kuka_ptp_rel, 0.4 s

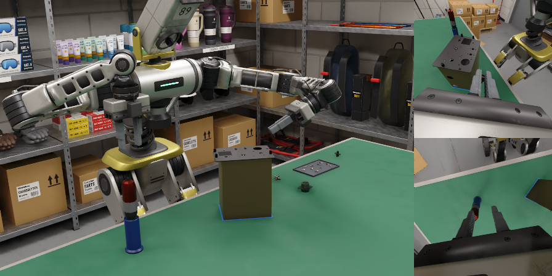R joints 95 72 -68 122 -74 111 -127, 332 -300 1033, 0 0 -100, 0 100 0, 38. L joints 73 50 -69 82 -41 94 -93, 419 160 985, -43 -75 -50, -83 55 -12, 8. Torso joints 361. Base. Camera 1397 -947 1420, -73 62 -30, 66 75 -4

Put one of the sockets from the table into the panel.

R: PTP_REL {A1 -2.23, A2 -0.30, A3 2.34, A4 0.01, A5 -0.42, A6 0.58, A7 0.20}
L: PTP_REL {A1 -3.55, A2 -8.89, A3 0.50, A4 -0.98, A5 5.69, A6 -5.74, A7 -1.80}
L: GRIP(0.0)
SET_torso({t1 0.8})
